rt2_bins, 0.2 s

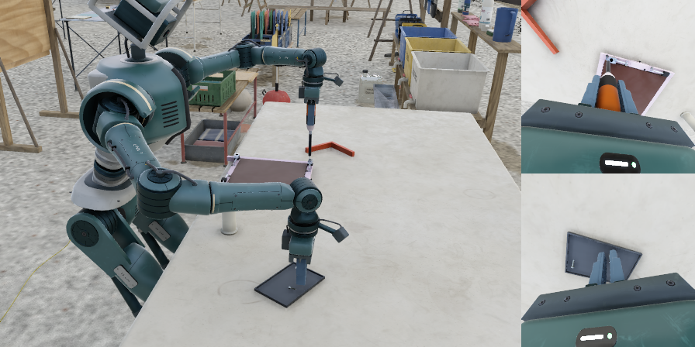R 524 -369 40, 0 0 -100, -3 -100 0, 8. L 487 329 186, 0 0 -100, 1 -100 0, 30. Base. Camera 586 -1358 738, -14 90 -41, 99 16 1

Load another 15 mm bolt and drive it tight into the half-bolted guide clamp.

0 128 128 128 128 128 128 234 127 127 128 128 128 128 255 128 128 128
